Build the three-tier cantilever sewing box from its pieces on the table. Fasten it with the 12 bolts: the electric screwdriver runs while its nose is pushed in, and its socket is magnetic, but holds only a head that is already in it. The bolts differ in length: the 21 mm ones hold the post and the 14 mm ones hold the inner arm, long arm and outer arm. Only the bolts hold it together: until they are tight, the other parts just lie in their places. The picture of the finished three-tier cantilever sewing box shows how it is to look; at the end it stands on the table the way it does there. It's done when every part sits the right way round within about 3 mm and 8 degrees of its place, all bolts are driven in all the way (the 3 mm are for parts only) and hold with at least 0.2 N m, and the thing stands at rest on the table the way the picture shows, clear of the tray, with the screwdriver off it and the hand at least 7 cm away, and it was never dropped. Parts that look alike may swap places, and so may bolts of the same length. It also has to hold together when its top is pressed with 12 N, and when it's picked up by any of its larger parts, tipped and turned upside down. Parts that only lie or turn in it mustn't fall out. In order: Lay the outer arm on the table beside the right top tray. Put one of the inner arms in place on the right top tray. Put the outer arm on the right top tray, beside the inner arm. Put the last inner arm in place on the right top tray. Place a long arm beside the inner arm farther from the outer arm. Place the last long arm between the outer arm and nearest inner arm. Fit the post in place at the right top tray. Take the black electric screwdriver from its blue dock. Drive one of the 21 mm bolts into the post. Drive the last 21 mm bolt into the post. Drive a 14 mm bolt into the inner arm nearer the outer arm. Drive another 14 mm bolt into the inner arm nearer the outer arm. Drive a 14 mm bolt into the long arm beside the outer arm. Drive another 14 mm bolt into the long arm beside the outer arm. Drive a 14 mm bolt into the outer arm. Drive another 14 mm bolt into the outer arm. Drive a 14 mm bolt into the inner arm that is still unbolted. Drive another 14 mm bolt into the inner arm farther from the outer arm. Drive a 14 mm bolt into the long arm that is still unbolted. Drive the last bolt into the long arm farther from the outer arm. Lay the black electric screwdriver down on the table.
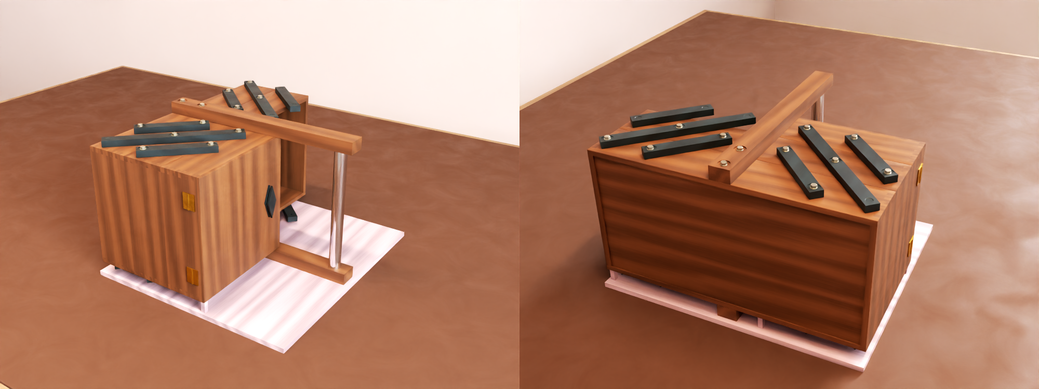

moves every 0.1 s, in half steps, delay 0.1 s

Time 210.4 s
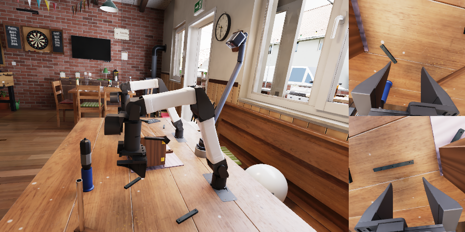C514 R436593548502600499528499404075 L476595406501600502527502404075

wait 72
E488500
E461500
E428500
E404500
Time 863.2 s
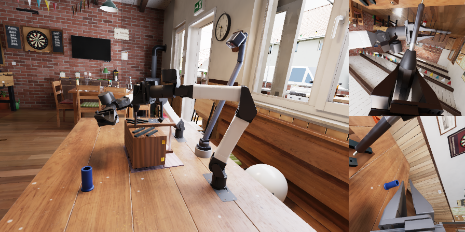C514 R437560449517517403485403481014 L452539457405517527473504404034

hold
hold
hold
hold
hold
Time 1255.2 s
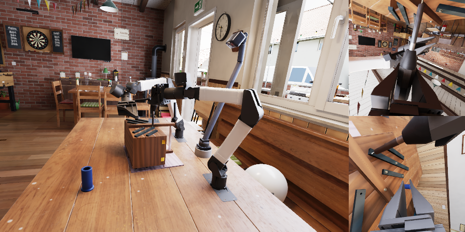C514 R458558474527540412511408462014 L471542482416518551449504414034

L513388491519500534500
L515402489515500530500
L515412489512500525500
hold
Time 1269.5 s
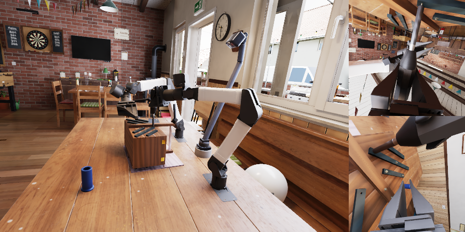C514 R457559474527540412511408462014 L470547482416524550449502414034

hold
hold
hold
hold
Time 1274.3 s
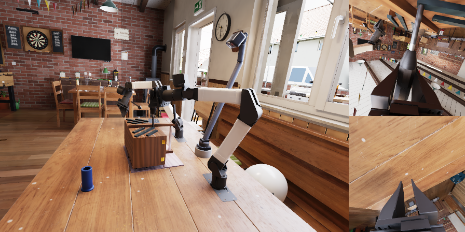C514 R407595608460589478514482403022 L470547482417523550449504414034

R569532656530494481500
R577532650528494479500
R582530647526494479500
R588530643524494478500
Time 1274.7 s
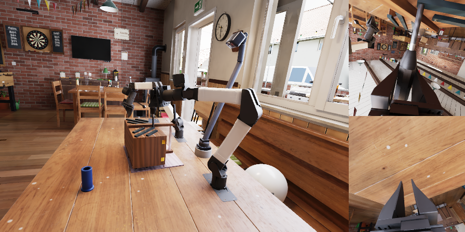C514 R415598630465593490512494401022 L470546482417523550450504414034

R595528640524492476500
R599524637522492476500
R603522631523492474500
R606522627521492474500
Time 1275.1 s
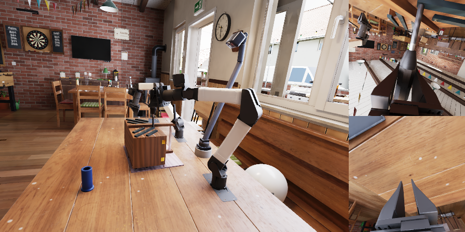C514 R427601649472596500512503401022 L470546482417523550450504414034

R610522622519492474500
R613522618517492474500
R617522612515492471500
R619522612515492473500
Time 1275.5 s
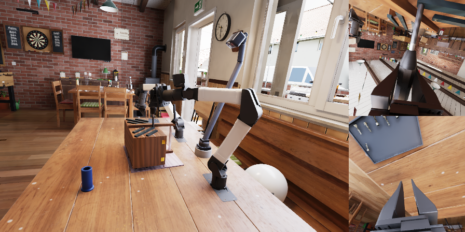C514 R441602665480598508512511401022 L470546482417523550450504414034

R617522612517494476500
R610532603514494477500
R598550582508496479500
R576552562508496483500
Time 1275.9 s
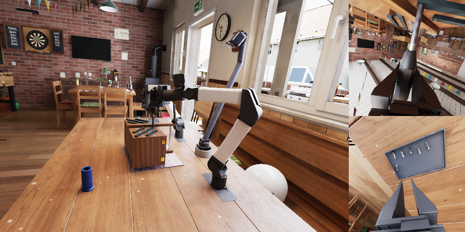C514 R457604679490598514513516402022 L470546482416523550450504414034

R546534541509498491500
R526520523510498497500
R511512513
R503498512510496503500
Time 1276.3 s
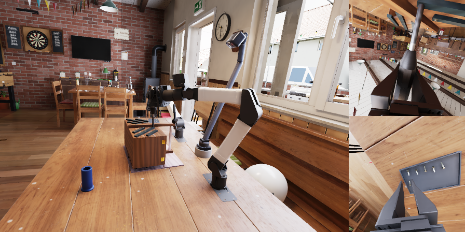C514 R465610684495599515513516402022 L470546482416523550450504414034

R498482516
hold
hold
R499470512510498503500
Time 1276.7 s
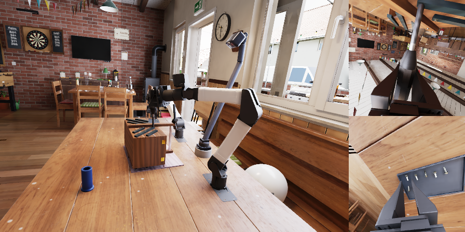C514 R465613684495599516514516402022 L470546482416523550450504414034

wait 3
L493466509509500511500
L497398506521500530500
L504328502533500550500
L508298501536500558500
L510282501540502562500
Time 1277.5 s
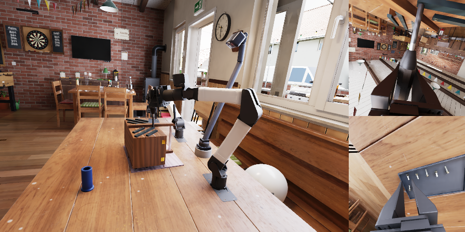C514 R465612685494599516514517402022 L470546481416523550450505414034

L510274501540502564500
L510270501542502566500
L508272501
L510294501
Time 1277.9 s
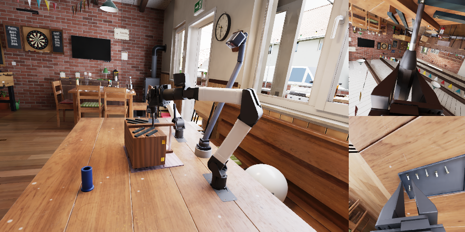C514 R465612685494599516514517402022 L470540482415516550450505414034

hold
L510372499522502536500
L508420501514502523500
L504456502507502513500
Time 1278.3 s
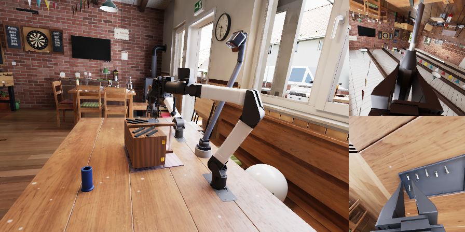C514 R465612685494599516514517402022 L470531482414506551449505414034

L504464502505500511500
hold
hold
L500452504
hold
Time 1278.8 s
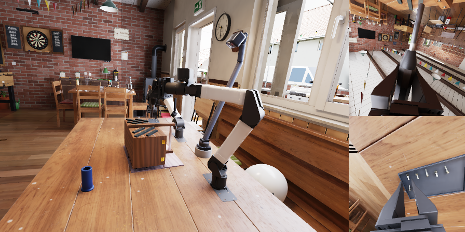C514 R465612685494599516514517402022 L471534482415510551449505414034

L498444504510500517500
hold
hold
hold
L498442504
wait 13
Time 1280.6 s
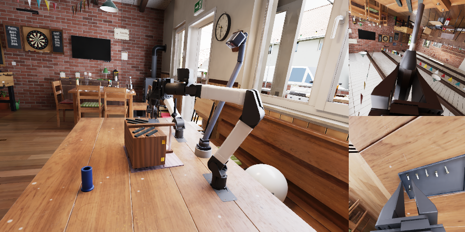C514 R465612685494599516514517402022 L471534482415511551449505414034

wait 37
R497470508508502503489
R493464505508506505500
R494462503507508507500
R494462503507510507500
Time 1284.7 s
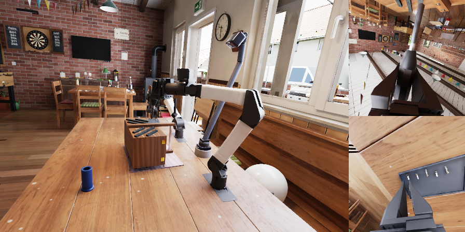C514 R465612685494599516514517402011 L471534482415511551449505414034

R498482500504510504500
R500518496496508500500
R503538492492506497500
R503544492490504495500
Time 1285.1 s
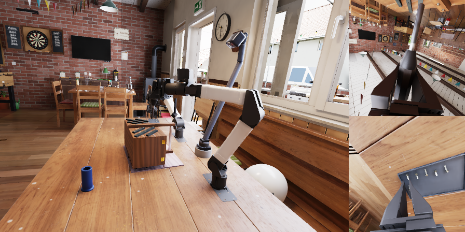C514 R465612684494599516511517402011 L471534482415511551449505414034

R501546492
R501548492490504495500
R501540494
R501530494494504497500
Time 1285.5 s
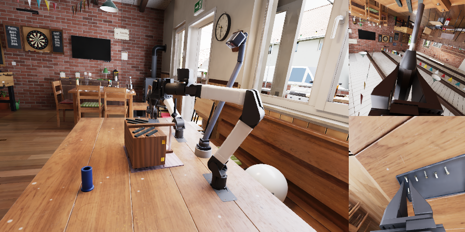C514 R465616683496599513511514402011 L471534482415511551449505414034

R500526496494504497496
hold
hold
hold
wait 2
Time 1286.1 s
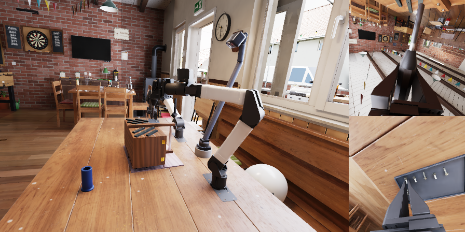C514 R466616683496599512511513401004 L471535482415511551449505414034

hold
hold
R498526500496502500495
hold
hold
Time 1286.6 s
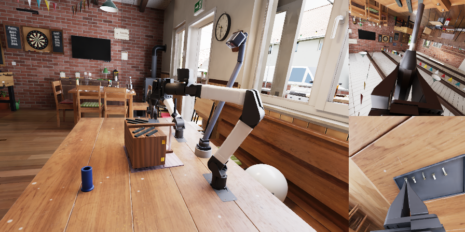C514 R466616683497599512510512401001 L471535482415511551449505414034

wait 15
R498522502 L500434504512502519500
R498502496496504500500 L505410509512508523500
R497474488494506499500 L519380512511518529500
R485432468493510505500 L548338505512532541500
R469400445493514509500 L579300494512546560500
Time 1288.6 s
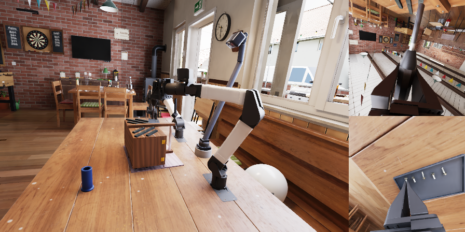C514 R465614682496599512510512401001 L472533482417512554446504416034

R460410401485518511500 L599292480513552574500
R450430360475520508500 L610304465510552583500
R438436337471522507500 L610322461508546583500
R435446327467524507500 L600348468504538579500
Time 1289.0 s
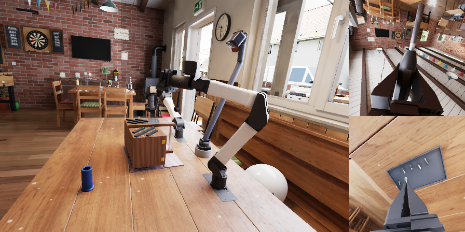C514 R459606671494600506504506400001 L481517478427495568432494427034

R439458325465528505500 L579380478501530568500
R447464328466530503500 L562408486498522556500
R453462330468532501500 L543426488499514546500
R454456333470532501500 L535432487500508540500
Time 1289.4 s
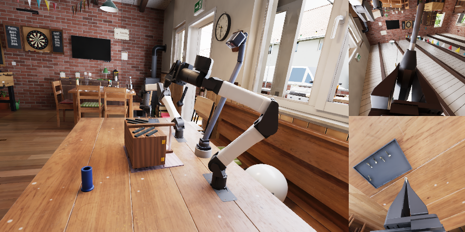C514 R450603649494599492495491400001 L489509475437484576427481435034

R456448333472532501500 L529432489
R460446333472532499500
R468446334472534497500
R473446332472534497500
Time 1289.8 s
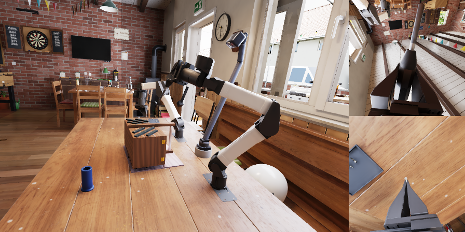C514 R444598628493598482486481403001 L490509474439484577426478437034

R477448333470534495500
R481446331470534495500
R483444331471532493500
R485444330471532493500
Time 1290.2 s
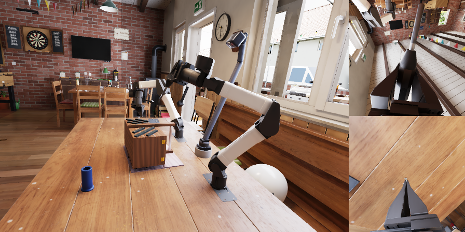C514 R440593607492596472475471408001 L490509475439484578425478437034

R483446331471532493500
R482446335472532495500
R488446338471532493500
R494444341471530493500
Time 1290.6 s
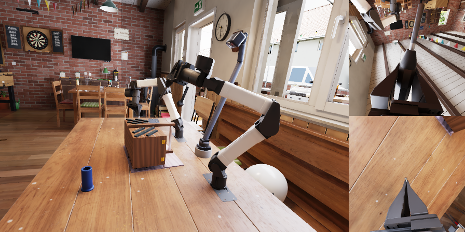C514 R438588585493592462465462414001 L490509475439484578425478437034

R498442341471530491500
R502442341469528489500
R506440342469526487500
R512440342467526485500
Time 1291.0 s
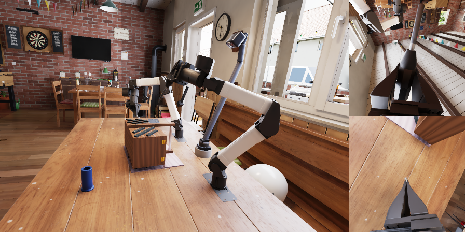C514 R438581563494588452456455422001 L490509474439484578425478437034

R518438345466524482500
R524436344466522479500
R529434346466520477500
R537432347466518475500
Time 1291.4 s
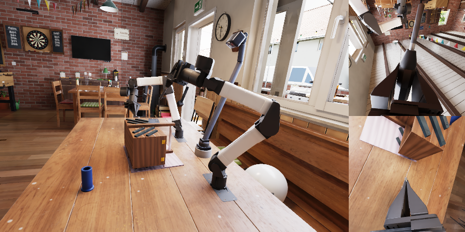C514 R441575543499582442447450431001 L490509474439484578425478437034

R545432350467514473500
R551432354467512471500
R556430359467510469500
R560430363467508467500
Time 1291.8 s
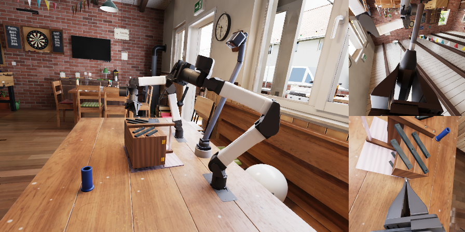C514 R448568523507574433440449438001 L490509474439484578425478437034

R566428366467504465500
R571422368470502463500
R577420373470498463500
R583418376472496461500
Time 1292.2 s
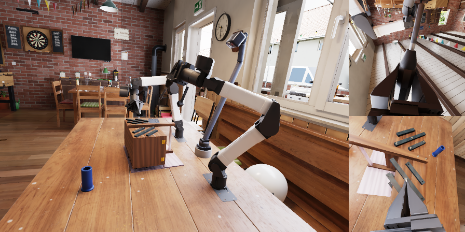C514 R457561504519564425433452443001 L490509474439484578425478437034

R588408382472492463500
R588402388471488465500
R585408390476486463500
R583414396477482466500
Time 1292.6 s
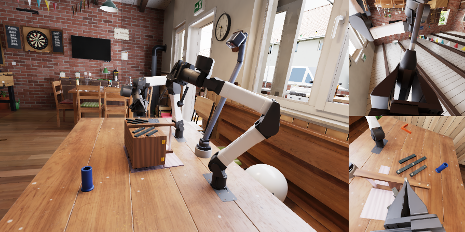C514 R470553488533553422430459442001 L490509474439484578425478437034

R579406413479482474500
R573404435480484482500
R556420459489490489500
R540438480498498496500
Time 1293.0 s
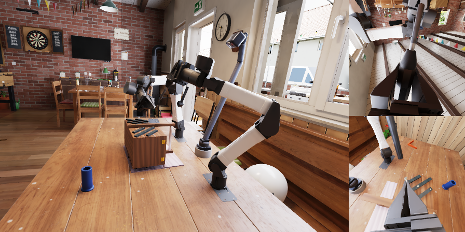C514 R482543478545544422432461438001 L490509474439484578425478437034

R527448491
R520454498500502502500
hold
hold
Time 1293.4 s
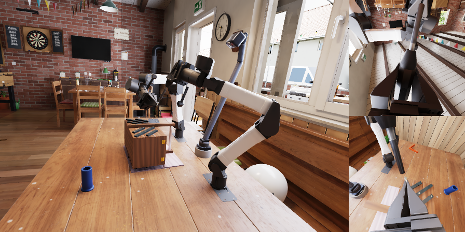C514 R484539476546543423431462438001 L490509474439484578425478437034

hold
hold
hold
hold
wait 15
